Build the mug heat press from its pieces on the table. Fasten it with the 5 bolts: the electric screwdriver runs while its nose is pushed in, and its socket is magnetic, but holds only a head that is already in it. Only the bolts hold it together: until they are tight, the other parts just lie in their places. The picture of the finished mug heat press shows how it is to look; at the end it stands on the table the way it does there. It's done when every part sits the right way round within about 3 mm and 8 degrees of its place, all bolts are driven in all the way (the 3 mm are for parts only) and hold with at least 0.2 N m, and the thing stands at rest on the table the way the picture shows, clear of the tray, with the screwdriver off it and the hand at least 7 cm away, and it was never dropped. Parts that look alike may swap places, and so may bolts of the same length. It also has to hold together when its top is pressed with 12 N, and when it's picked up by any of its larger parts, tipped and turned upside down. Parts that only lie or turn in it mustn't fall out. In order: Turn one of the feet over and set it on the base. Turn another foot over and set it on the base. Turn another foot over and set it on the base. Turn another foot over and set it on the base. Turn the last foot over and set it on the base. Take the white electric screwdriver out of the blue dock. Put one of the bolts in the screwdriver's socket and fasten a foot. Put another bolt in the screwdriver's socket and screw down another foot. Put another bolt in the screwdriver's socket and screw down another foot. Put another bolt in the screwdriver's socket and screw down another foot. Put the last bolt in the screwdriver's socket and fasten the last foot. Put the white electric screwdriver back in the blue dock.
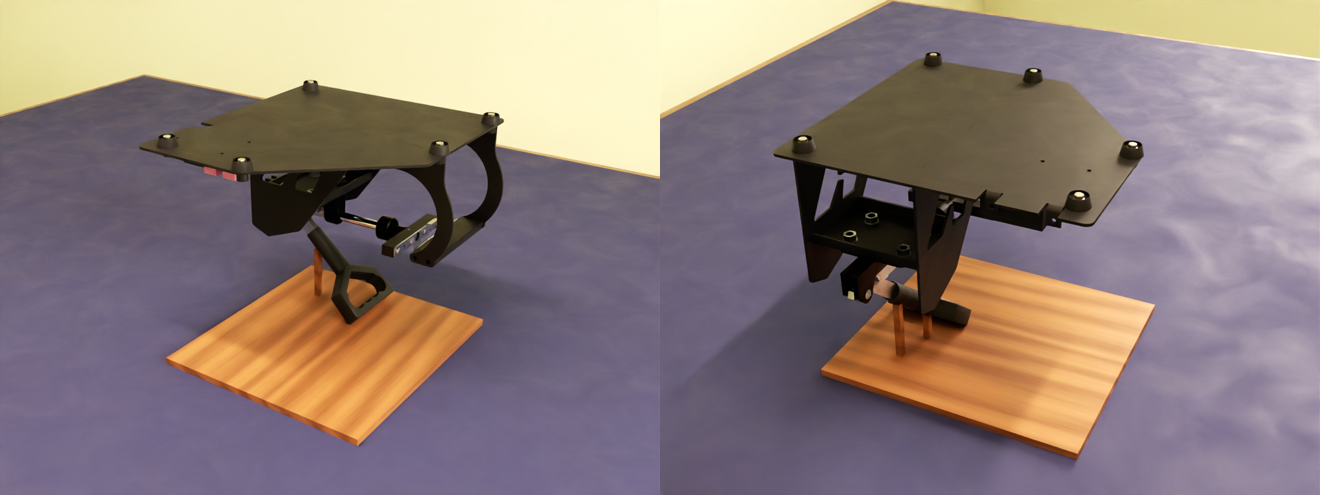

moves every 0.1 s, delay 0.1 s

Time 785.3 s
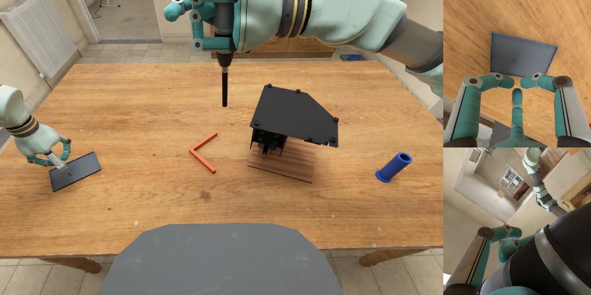C551 R481526329400501500501516401002t500500636i496497582m514484579e604548310 L377631342500600500529500596013t500515632i513493632m487493633e364548276

Ri513521441m465518442 L506499497
Ri512521440m466518439
Ri513521441m463519442 L502499499500501500500
Ri512521440m466518439 L501498499
Ri513521441m465518442
Ri512521440m464518441
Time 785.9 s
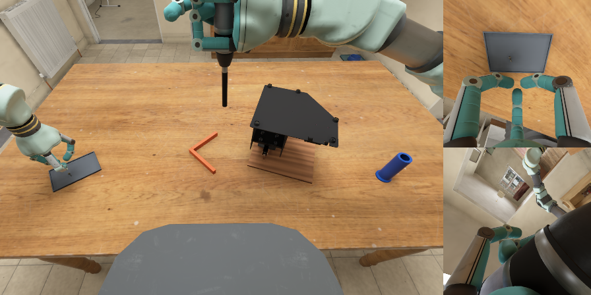C551 R481526329400501500501516401002t500500636i496497582m514484579e604548310 L379631341500600500540500592013t500515632i513493632m487493633e364547276

Ri513521441m465518442
Ri512521440m466518439
Ri513521441m465518442
Ri512521440m465519441
Ri513521441m465518442
Ri512521440m466518439
Ri513521441m463518441
Ri512521440m466518439
Ri513521441m465518442
Ri512521440m465519442
Ri513521441m465518442
Ri512521440m466518439
Ri513521441m463519442
Ri512521440m466518439
Ri513521441m465518442
Ri512521440m464518441
Ri513521441m465518442
Ri512521440m466518439
Ri513521441m465518442
Ri512521440m465519441
Ri513521441m465518442
Ri512521440m466518439
Ri513521441m463518441
Ri512521440m466518439
Ri513521441m465518442
Ri512521440m465519442
Ri513521441m465518442
Ri512521440m466518439
Ri513521441m463519442
Ri512521440m466518439
Ri513521441m465518442
Ri512521440m464518441
Ri513521441m465518442
Ri512521440m466518439
Ri513521441m465518442
Ri512521440m465519441
Ri513521441m465518442
Ri512521440m466518439
Ri513521441m463518441
Ri512521440m466518439
Ri513521441m465518442
Ri512521440m465519442
Ri513521441m465518442
Ri512521440m466518439
Ri513521441m463519442
Ri512521440m466518439
Ri513521441m465518442
Ri512521440m464518441
Ri513521441m465518442
Ri512521440m466518439
Ri513521441m465518442
Ri512521440m465519441
Ri513521441m465518442
Ri512521440m466518439
Ri513521441m463518441
Ri512521440m466518439
Ri513521441m465518442
Ri512521440m465519442
Ri513521441m465518442
Ri512521440m466518439 L499502500500497500500
Ri513521441m463519442 L495508501500491500500
Ri512521440m466518439 L490517502500483500500
Ri513521441m465518442 L486526502500476500500
Ri512521440m464518441 L487528501500478500500
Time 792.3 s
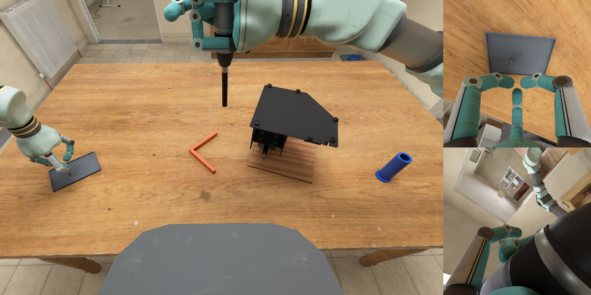C551 R481526329400501500500516401002t500500636i496497582m514484579e604548310 L377633342500600500532500595013t500515632i513493632m487493633e364549276

Ri513521441m465518442 L492526500500485500500
Ri512521440m466518439 L497518499
Ri513521441m465518442
Ri512521440m465519441
Ri513521441m465518442
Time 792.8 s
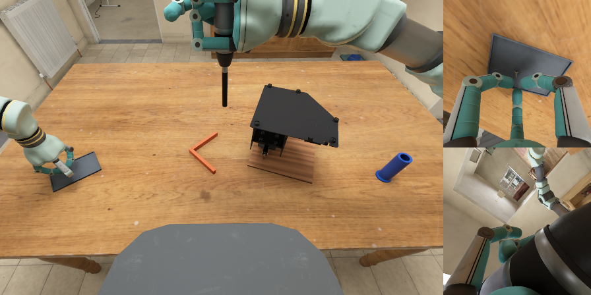C551 R481526329400501500500516401002t500500636i496497582m514484579e604548310 L374643342501600500512500599013t500515632i513493632m487493633e365554278

Ri512521440m466518439
Ri513521441m463518441
Ri512521440m466518439
Ri513521441m465518442
Ri512521440m465519442
Ri513521441m465518442
Ri512521440m466518439
Ri513521441m463519442
Ri512521440m466518439
Ri513521441m465518442
Ri512521440m464518441
Ri513521441m465518442
Ri512521440m466518439
Ri513521441m465518442
Ri512521440m465519441
Ri513521441m465518442
Ri512521440m466518439
Ri513521441m463518441
Ri512521440m466518439
Ri513521441m465518442
Ri512521440m465519442
Ri513521441m465518442
Ri512521440m466518439
Ri513521441m463519442
Ri512521440m466518439
Ri513521441m465518442 L501499499
Ri512521440m464518441 L501501498
Ri513521441m465518442 L501503498
Ri512521440m466518439 L501504498500501500500
Ri513521441m465518442 L501504498
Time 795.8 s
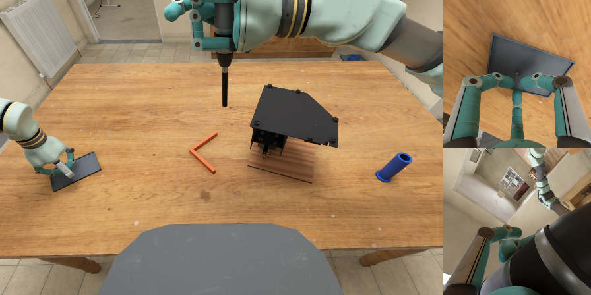C551 R481526329400501500501516401002t500500636i496497582m514484579e604548310 L374644342501600500512500599013t500515632i513493632m487493633e365554278

Ri512521440m465519441 L500504498
Ri513521441m465518442 L500504499
Ri512521440m466518439 L500504499500501501500
Ri513521441m463518441 L500504499
Ri512521440m466518439 L500504499
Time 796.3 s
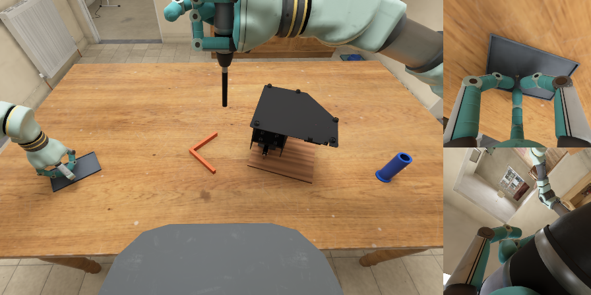C551 R481526329400501500501516401002t500500636i496497582m514484579e604548310 L374646342501600500513500599013t500515632i513493632m487493633e366555279

Ri513521441m465518442 L500504499e503501505
Ri512521440m465519442 L501504499
Ri513521441m465518442 L501503498501500500500
Ri512521440m466518439 L502502498
Ri513521441m463519442
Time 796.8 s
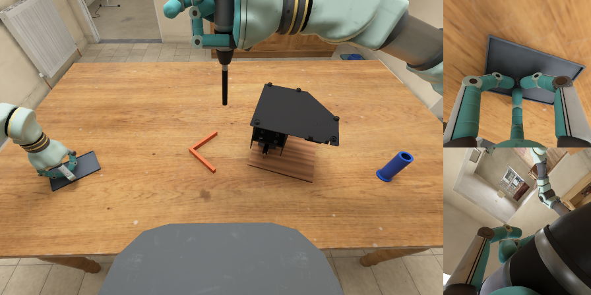C551 R481525329400501500501516401002t500500636i496497582m514484579e604547310 L374648342500600500514500599013t500515632i513493632m487493633e366555280

Ri512521440m466518439 L501501498
Ri513521441m465518442
Ri512521440m464518441 L501500499
Ri513521441m465518442 L501500499
Ri512521440m466518439 L501501499
